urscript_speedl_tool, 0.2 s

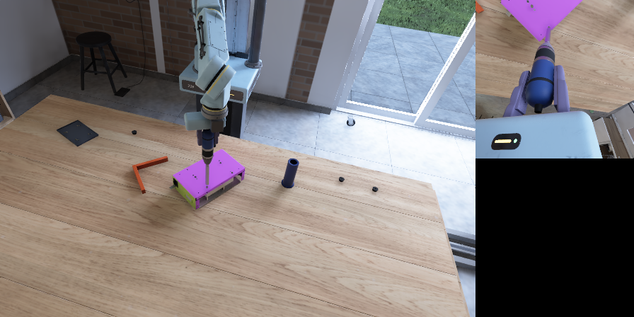R -29 551 657, -1 100 0, 97 1 24, 34. Base. Camera 825, 5 69 73, 100 -7 0

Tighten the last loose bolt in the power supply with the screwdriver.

speedl(in_tool([-0.001, 0.001, 0.027, 0.00, 0.00, 0.00]), a=5)
rq_move(255)
set_base([0.000, 0.000, 0.00])
